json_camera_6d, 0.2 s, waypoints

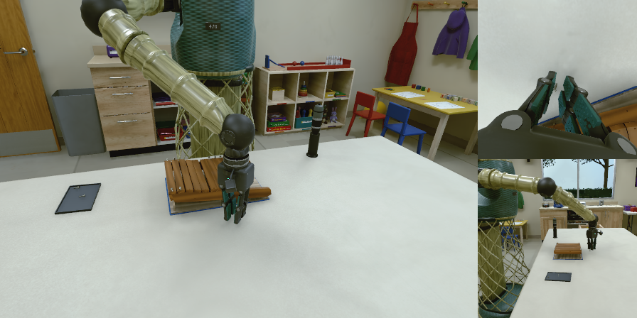R -10 143 781, -2 89 45, -90 -22 39, 17. Base. Camera 517, 2 -89 -45
{"arm": {"position": [-0.010, 0.143, 0.781], "rotation": [-0.444, 0.392, -0.806, -0.896, -0.216, 0.389], "gripper": 0.017}, "base": [0.000, 0.000, 0.000]}

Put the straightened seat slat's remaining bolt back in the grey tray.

{"arm": {"position": [-0.010, 0.147, 0.783], "rotation": [-0.436, 0.394, -0.809, -0.900, -0.212, 0.382], "gripper": 0.017}, "base": [0.000, 0.000, 0.000]}
